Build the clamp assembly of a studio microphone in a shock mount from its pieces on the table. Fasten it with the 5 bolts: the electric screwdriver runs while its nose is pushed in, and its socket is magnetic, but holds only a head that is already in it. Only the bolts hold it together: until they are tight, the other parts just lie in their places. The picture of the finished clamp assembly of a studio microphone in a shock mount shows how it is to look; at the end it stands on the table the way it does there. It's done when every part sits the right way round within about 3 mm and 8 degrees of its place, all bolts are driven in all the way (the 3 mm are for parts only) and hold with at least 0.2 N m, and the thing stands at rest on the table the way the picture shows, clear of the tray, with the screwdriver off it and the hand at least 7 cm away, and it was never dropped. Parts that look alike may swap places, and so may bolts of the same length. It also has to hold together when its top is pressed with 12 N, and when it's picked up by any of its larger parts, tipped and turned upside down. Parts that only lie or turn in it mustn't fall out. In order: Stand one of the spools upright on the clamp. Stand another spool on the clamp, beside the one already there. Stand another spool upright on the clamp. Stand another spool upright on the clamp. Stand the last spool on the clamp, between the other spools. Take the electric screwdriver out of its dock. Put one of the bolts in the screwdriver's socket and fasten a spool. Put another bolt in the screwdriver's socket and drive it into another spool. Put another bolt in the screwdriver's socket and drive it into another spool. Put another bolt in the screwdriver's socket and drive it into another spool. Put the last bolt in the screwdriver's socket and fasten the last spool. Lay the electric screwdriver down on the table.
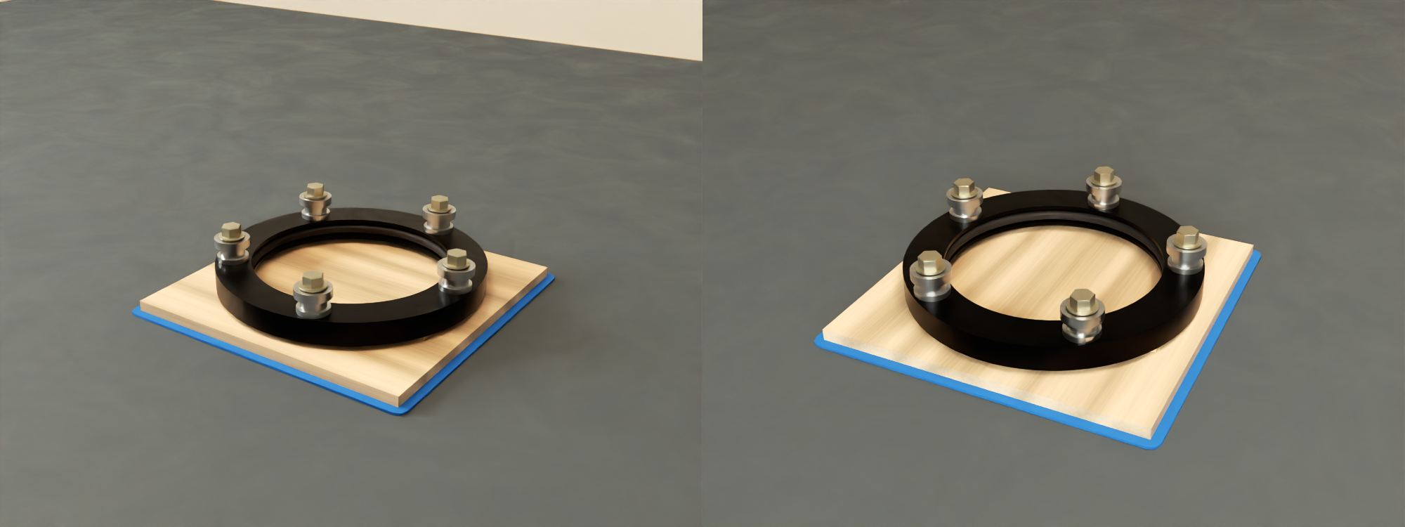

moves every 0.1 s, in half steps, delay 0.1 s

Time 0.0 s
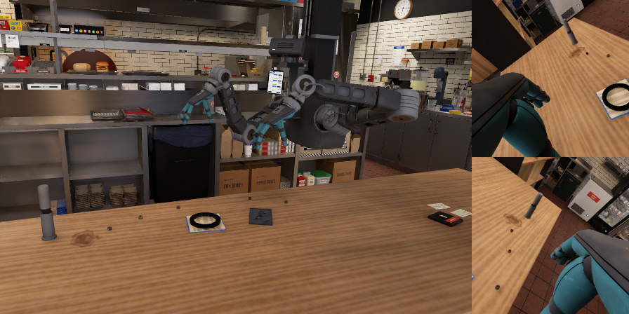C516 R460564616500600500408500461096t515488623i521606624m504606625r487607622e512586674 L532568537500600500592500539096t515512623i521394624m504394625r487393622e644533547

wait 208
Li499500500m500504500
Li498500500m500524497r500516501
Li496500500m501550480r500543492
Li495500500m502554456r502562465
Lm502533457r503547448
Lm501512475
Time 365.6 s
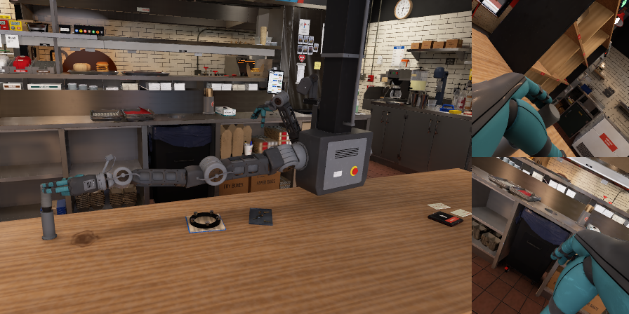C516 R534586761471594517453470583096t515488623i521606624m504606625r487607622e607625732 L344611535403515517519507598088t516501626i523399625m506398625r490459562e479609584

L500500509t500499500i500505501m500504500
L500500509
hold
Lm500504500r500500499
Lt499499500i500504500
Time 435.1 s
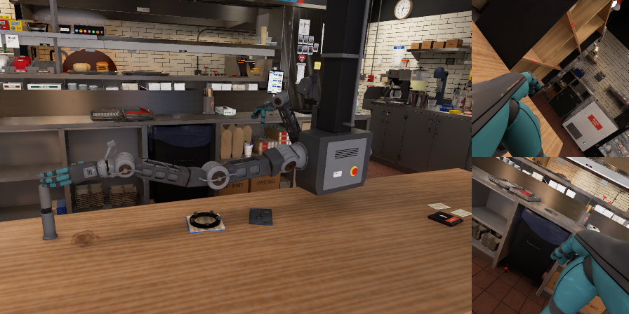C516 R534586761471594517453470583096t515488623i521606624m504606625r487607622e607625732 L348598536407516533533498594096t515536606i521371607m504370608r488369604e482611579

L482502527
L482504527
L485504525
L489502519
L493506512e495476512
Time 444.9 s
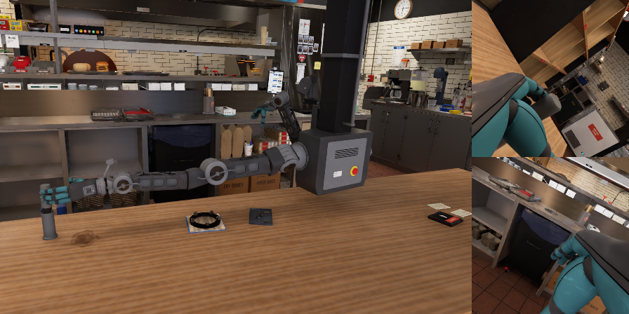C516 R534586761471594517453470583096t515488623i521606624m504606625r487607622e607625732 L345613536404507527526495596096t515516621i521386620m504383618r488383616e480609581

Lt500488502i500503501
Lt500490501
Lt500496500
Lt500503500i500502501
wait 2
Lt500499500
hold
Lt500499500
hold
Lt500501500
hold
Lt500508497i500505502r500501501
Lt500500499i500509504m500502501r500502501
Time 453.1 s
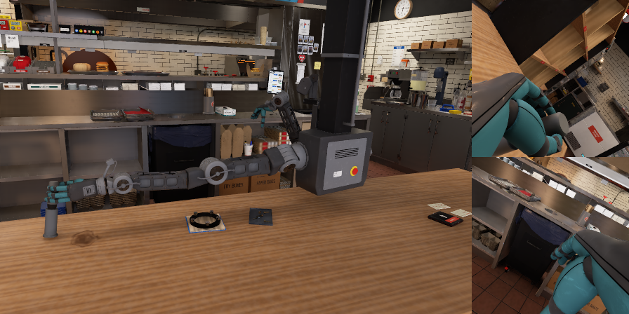C516 R534586761471594517453470583096t515488623i521606624m504606625r487607622e607625732 L345613535403507525525496597032t516469623i521426625m504420626r488400623e480608581

L504504494497496499500
L503502492497496499500
L505502491496494500500t501489496
L505502493496494500500t500489496m501506498
L505502493496494500500
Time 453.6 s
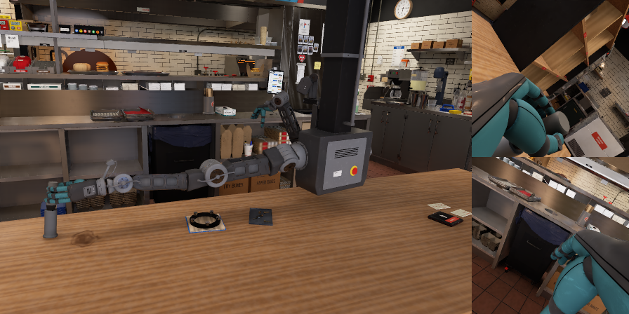C516 R534586761471594517453470583096t515488623i521606624m504606625r487607622e607625732 L346613533402507521521500598031t518469623i521425626m504421626r488400623e481611581

L505500493i499513497m501504499
L505500491496496502500t498490497
L505500491496494500500
L504500494496494500500
L504500494496494500500t498489497i501515497m500504499
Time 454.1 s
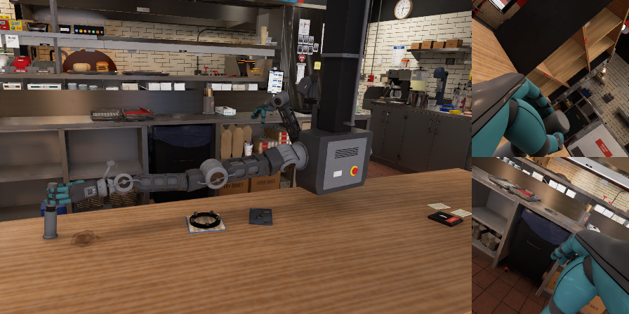C516 R534586761471594517453470583096t515488623i521606624m504606625r487607622e607625732 L347613530402508516517503599029t518468622i519425626m505422625r488400623e481612582

L505500491496494500500t497489497
L505498491496496500500
L505498491496496502500t497488496i500515497m500502500
Le498502505
L505496496497498499500m499504499
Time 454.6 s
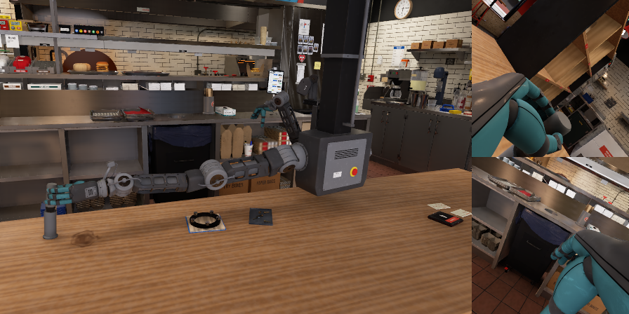C516 R534586761471594517453470583096t515488623i521606624m504606625r487607622e607625732 L347614528401508512513506599027t517468623i520426626m505425624r488400623e480613582

L504496498
Lm500503500
hold
hold
Lt499488496
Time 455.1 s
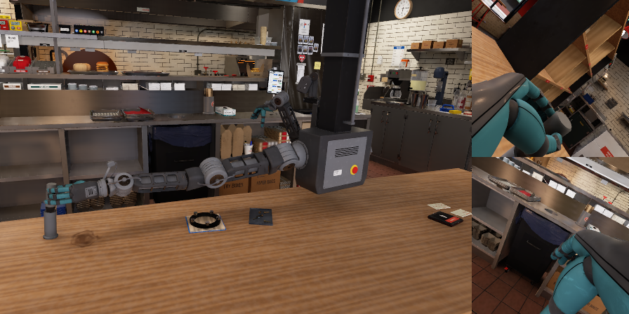C516 R534586761471594517453470583096t515488623i521606624m504606625r487607622e608625732 L348613528401509512512506599026t516468623i520427626m504427625r488400623e480611583

hold
hold
hold
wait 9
Li501514497
hold
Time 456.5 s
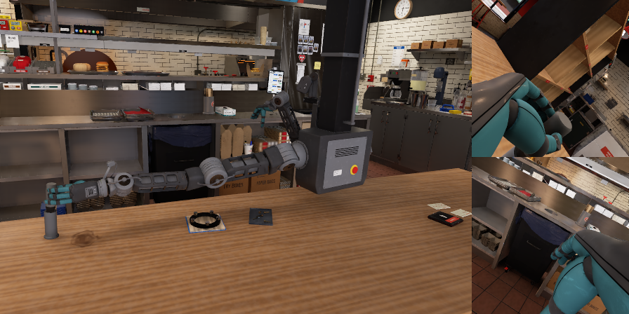C516 R534586761471594517453470583096t515488623i521606624m504606625r487607622e608625732 L348613528401509512512506599026t516468623i520427626m504427625r488400623e480611583

hold
Lt499488496
Lt502495499i499506499m500504499
hold
Lt501498500i500503500m500504500
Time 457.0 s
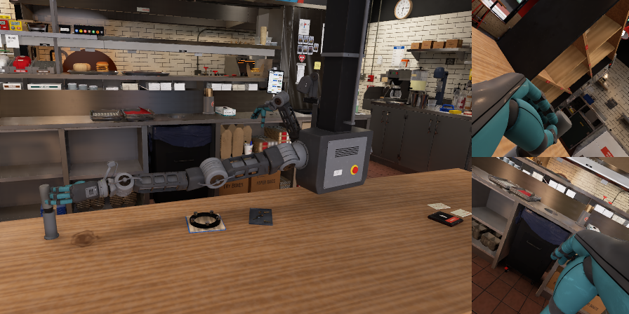C516 R534586761471594517453470583096t515488623i521606624m504606625r487607622e608625732 L348613527401509512512507599005t515456619i521441623m504429624r488400623e480611583

Lt501498500i500503500
Lt501497499m500502500
Lt501496499i500504499m500502499
Lm500503500
Li500504499
Lt500496499
Lt500495499i500505499m500501500
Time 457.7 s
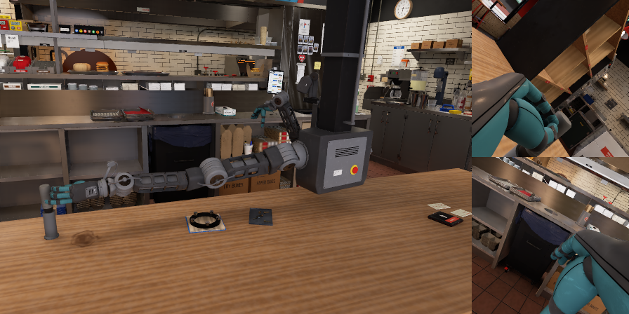C516 R534586761471594517453470583096t515488623i521606624m504606625r487607622e608625732 L348613527401509512512507599000t516454619i521444623m505436624r488400623e480611583

Li500505498m500501499
Lt501495498i500506498m500502499
Lt501495498
Lm500501500
Li499506498
Lt501496498
Lt501497499r499499500
Li500505498
Lt501497499
Lt501497499i500504499m500500501
Lt501498499r500499499
hold
Lt500499500
Lt499513504i500496501m499502501r500537500e500494496
Lr500535502
Lr500529499
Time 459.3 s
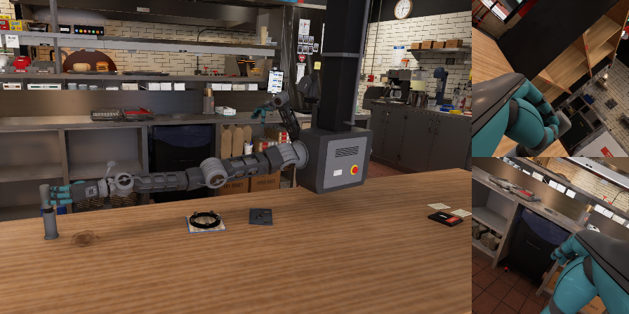C516 R534586761471594517453470583096t515488623i521606624m504606625r487607622e608625732 L348613528401509512512507599000t516457622i521444624m504438624r487407623e480611583

Lr501512498
Lt500501500
hold
hold
Lr500501500
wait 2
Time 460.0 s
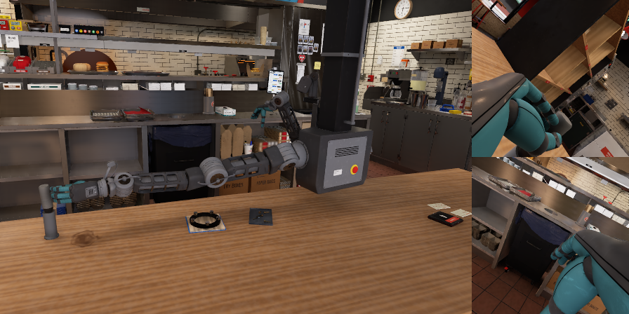C516 R534586761471594517453470583096t515488623i521606624m504606625r487607622e608625732 L348613527401509512512507599011t515467624i521441625m504440625r488439622e480611582

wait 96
L502498499e500512504
L505494497
L510492497e503538510
L513484498499502498500
L512482510500508496500
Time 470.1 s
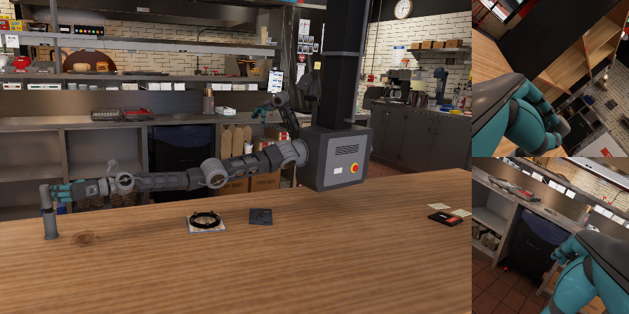C516 R534586761471594518453470583096t515488623i521606624m504606625r487607622e608624732 L349611526401508511512507599011t515467624i521440625m504440625r488439622e481614584

L511464508503510496500
L507468510504512494500
L507462510502514495500
L509468509502514495500
R500500500 L508478507502512495500
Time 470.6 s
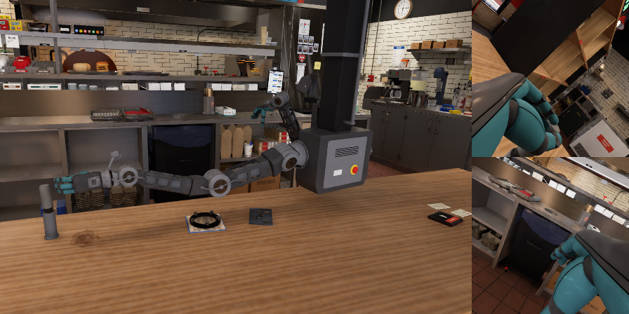C516 R534586761471594517453470583096t515488623i521606624m504606625r487607622e608625732 L352603530403514522523505597011t515467624i521440625m504440625r488439622e485621578

L504484505501508497500
L502490504
L501494502500502500500
hold
hold
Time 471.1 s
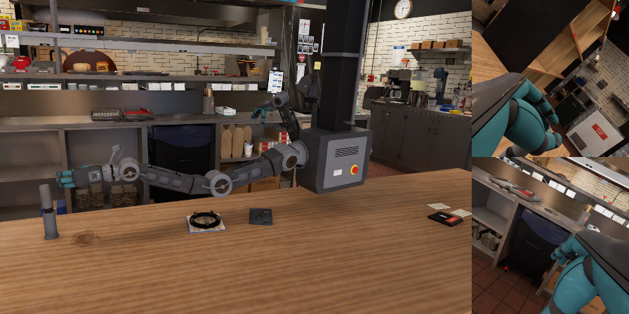C516 R534586761471594517453470583096t515488623i521606624m504606625r487607622e608625732 L353600531405515527528504596011t515467624i521440625m504440625r488439622e485620577

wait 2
Lt500502501i500496502m500499501
Lt500514502i501484503m500490502r500507495
Lt500528502i501472502m501474503r502519480
Lt501534500i502464499m502462501r503523459
Lt500531497m503470499r503511455
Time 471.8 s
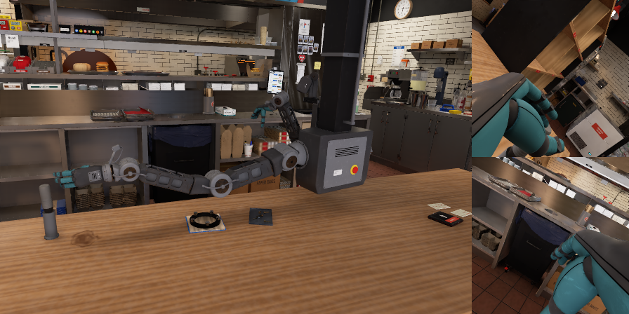C516 R534586761471594517453470583096t515488623i521606624m504606625r487607622e608625732 L353600531405515527528503596039t515480626i522424628m504429628r487449614e485620577

Lt500520496i501483496m502481497r500500469
Lm501490498r499497486
Lr500499495
hold
hold
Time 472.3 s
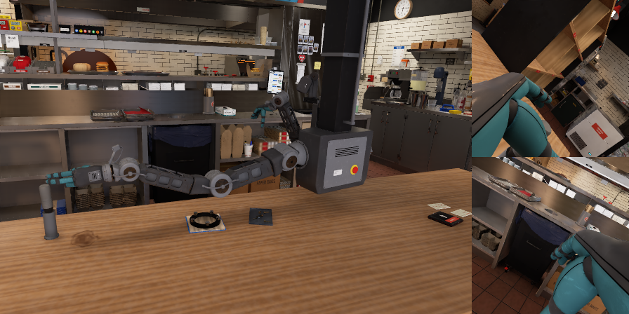C516 R534586761471594517453470583096t515488623i521606624m504606625r487607622e608625732 L353600531405515527528503596096t515512623i523397625m506394626r490460567e485620577

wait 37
L496500502502500499500
L494502505504500498500
L485502510505500497500
L477504516508500498500
L472502520508500498500
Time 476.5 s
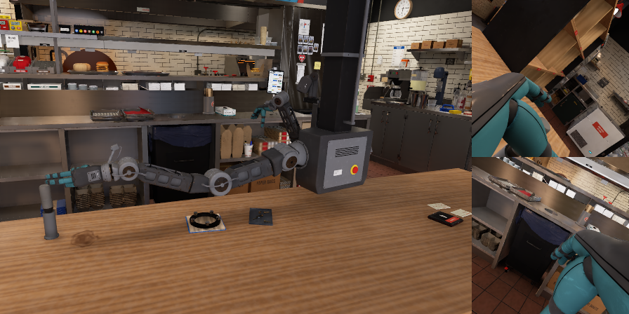C516 R534586761471594517453470583096t515488623i521606624m504606625r487607622e608625732 L351601532405516527528501596096t515512623i523396625m506394626r490460566e484618577

L474502524505500497500
L482504518
L488508512
L495508507
L499508503
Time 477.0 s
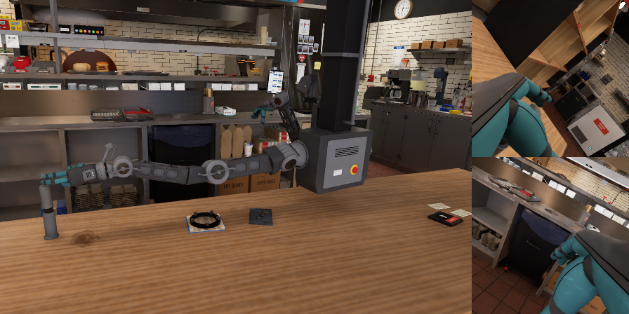C516 R534586761471594517453470583096t515488623i521606624m504606625r487607622e608625732 L345602537405516528528496596096t515512623i523396625m506394626r490460566e482608579

L501510502
L498510501
L497508499
L499504498
L500506500
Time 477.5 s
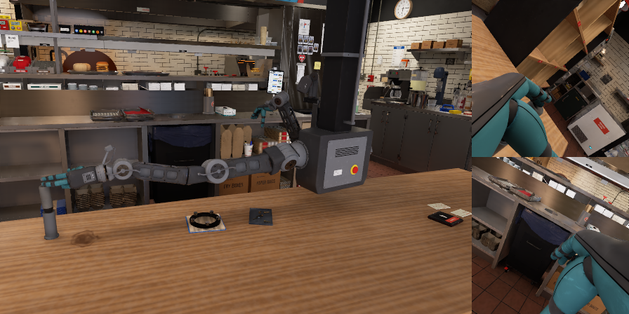C516 R534586761471594517453470583096t515488623i521606624m504606625r487607622e608625732 L345604537405516528528497596096t515512623i523396625m507394626r490460566e481608579

Lm500500499
L501504502m499500499
L502504504
L503504505
L503502505m498500500
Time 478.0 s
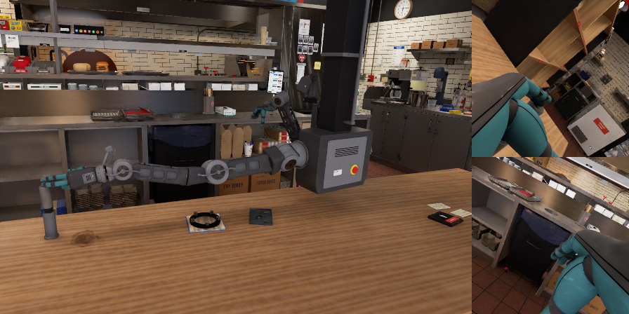C516 R534586761471594517453470583096t515488623i521606624m504606625r487607622e608625732 L345605538405516528528497596096t515512623i523396625m508394625r490460566e482609579

L503502505
L503502505
L501502506m497501501
L502504508
L503504507m497502501
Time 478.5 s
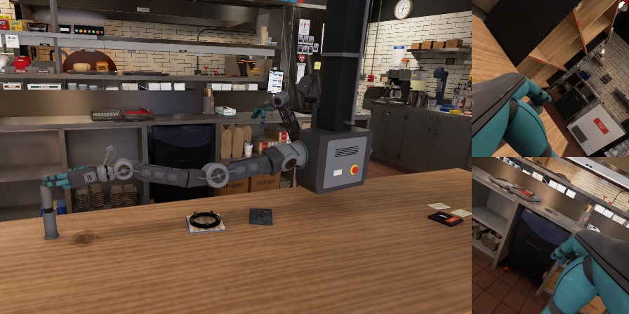C516 R534586761471594517453470583096t515488623i521606624m504606625r487607622e608625732 L345605539405516528528497596096t515512623i523396625m507392625r490460566e482612579

L503504507
L503504507m498503500
L505504506
L504504505
L503502505m497503501
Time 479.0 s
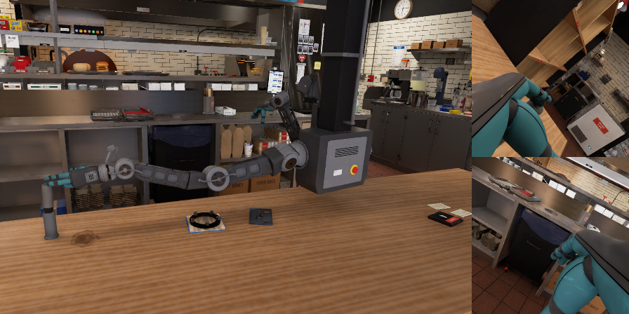C516 R534586761471594517453470583096t515488623i521606624m504606625r487607622e608625732 L346605540405516528528497596096t515512623i523396625m507393625r490460566e482616580

L500498504
L501496502
L503492501m498504501
L501490502
L501490497503500501500
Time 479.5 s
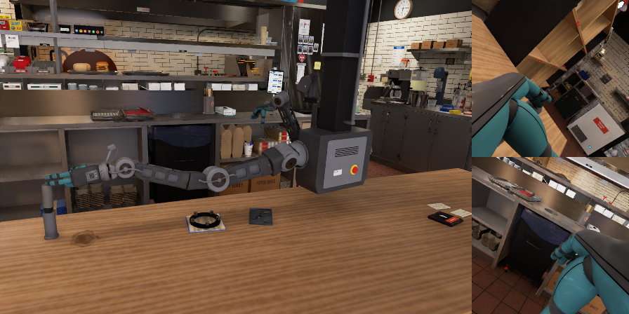C516 R534586761471594517453470583096t515488623i521606624m504606625r487607622e608625732 L347604541405516528528497596096t515512623i523396625m505395626r490460566e483617580

L501490493502498504500m502499499
L499494485502494504500m502498499
L498498477502492504500
L499500470503492505500
L500502469503490507500m500499500
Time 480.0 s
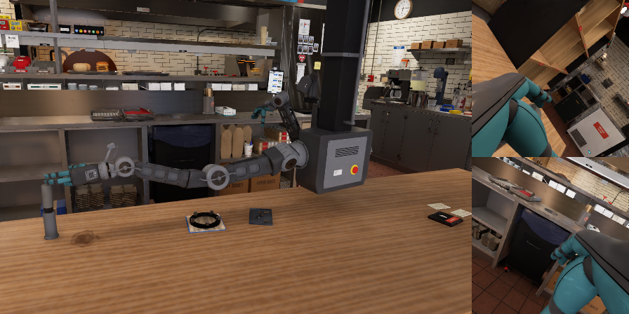C516 R534586761471594517453470583096t515488623i521606624m504606625r487607622e608625732 L346602538404514525524496597096t515512623i523396625m506395625r490460566e482614580

L501508475503492505500
L502514481502494504500
L501520488
L498528496
L496530502500498500500
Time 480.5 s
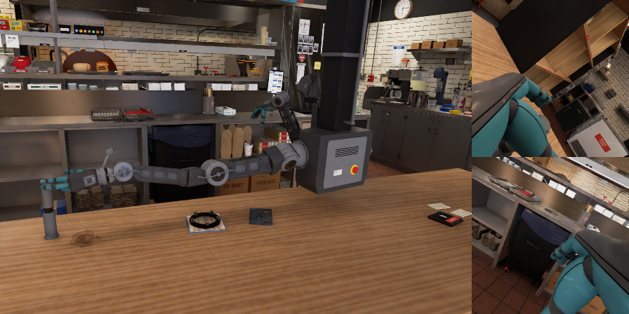C516 R534586761471594517453470583096t515488623i521606624m504606625r487607622e608625732 L346605532402509519519495598096t515512623i523396625m506394625r490460566e481610580

L496528502
L497524504
L496518506
L496514506e495484504
hold
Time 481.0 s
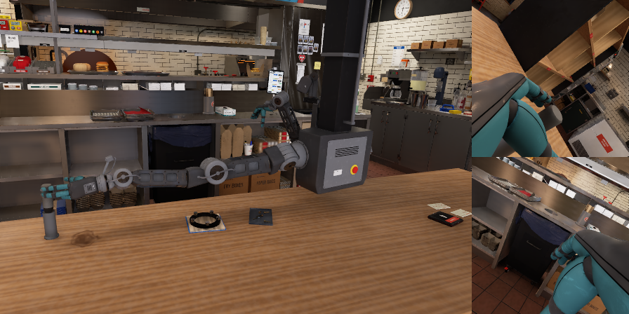C516 R534586761471594517453470583096t515488623i521606624m504606625r487607622e608625732 L346612532402509518518495598096t515512623i523396625m506394625r490460566e480608581

L498502501e498484501
L500502500
hold
hold
hold
hold
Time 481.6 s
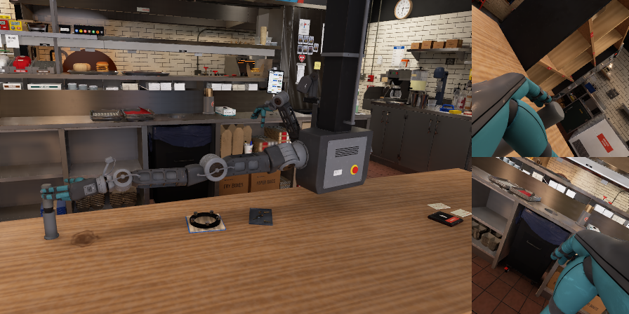C516 R534586761471594517453470583096t515488623i521606624m504606625r487607622e608625732 L345613533402509518518495598096t515512623i523396625m506394625r490460566e480605582

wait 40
L501498497e502506499
Le501514497
L501500497
hold
hold
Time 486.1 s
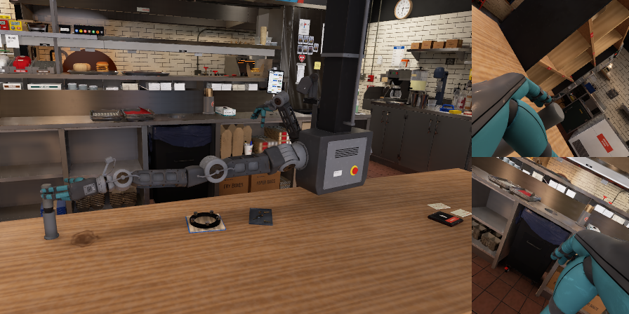C516 R534586761471594517453470583096t515488623i521606624m504606625r487607622e607625732 L345612532402509518518495598096t515512623i523396625m506394625r490460566e480607582

hold
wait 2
Lt500496501i500502500m500503500e502514499
Lt500483501i500512500m500512500
Lt500483501m500512500
Lt500487500i501508499m500512500
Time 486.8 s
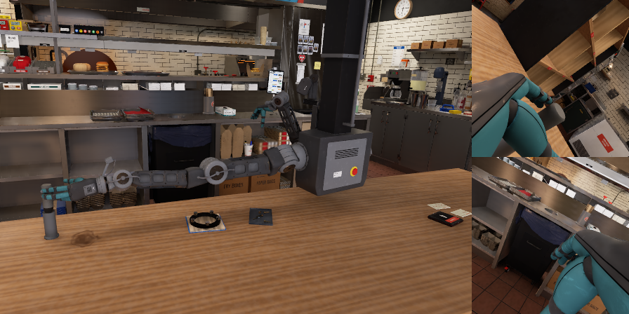C516 R534586761471594517453470583096t515488623i521606624m504606625r487607622e607625732 L345613532402509518518495598091t515506624i523401626m506398625r490460566e480609581

Lt500487500i501493500m500507500
Lt500485500m500499500
Lt500485500i500494500
Lt500489500
Lt500492500i499499500
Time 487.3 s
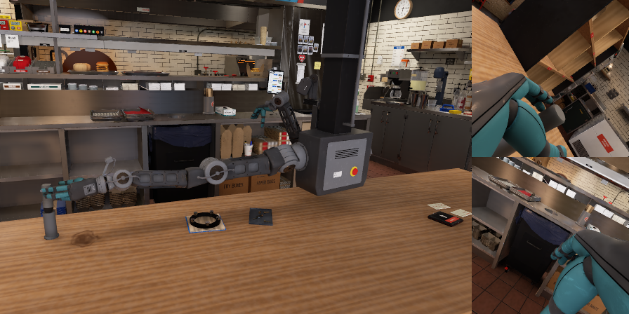C516 R534586761471594517453470583096t515488623i521606624m504606625r487607622e607625732 L346612532402509518518495598066t515482624i524398626m506404625r490460566e480608581

Lt500493500
Lt500493500
Lt500493500i500499499
Lt500502500i500501500m500503500
Lt501496498i500505501m500508500r500500498
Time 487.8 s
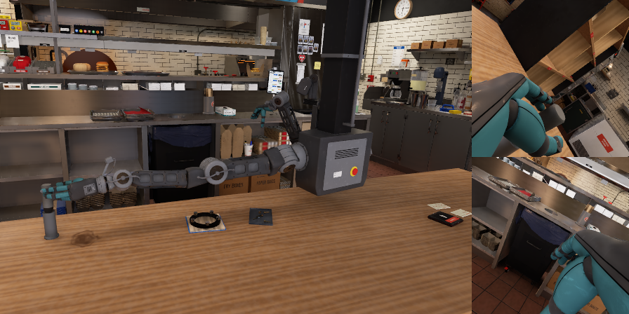C516 R534586761471594517453470583096t515488623i521606624m504606625r487607622e607625732 L346612532402509518518495598054t515470624i523398626m506403625r490460566e480608581

Lt501492497i500505501m500510500r500500497
Lt500497499i500499500m500505500
Lt500502500r500500497
hold
hold
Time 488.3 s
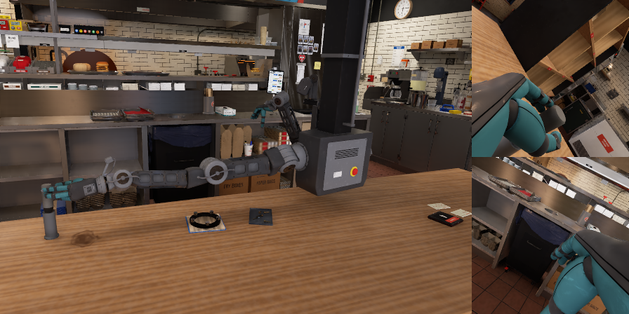C516 R534586761471594517453470583096t515488623i521606624m504606625r487607622e607625732 L346612532402509518518495598046t516466622i523404627m506407625r490459563e480608581

hold
hold
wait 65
L501500502t499505502i500499500m500502501e502514499
Lt499522504i501496499m500496501r500500502
Lt500536502i501493498m500490500r500500504
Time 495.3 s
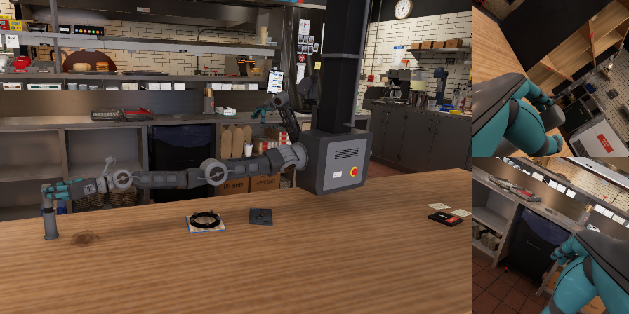C516 R534586761471594517453470583096t515488623i521606624m504606625r487607622e607625732 L346612532402509518518495598058t515476625i523402627m506405626r490460562e480610581

Lt500535498i501493497m500489499
L500500500t500523496
Li500497499
hold
Lr500500501
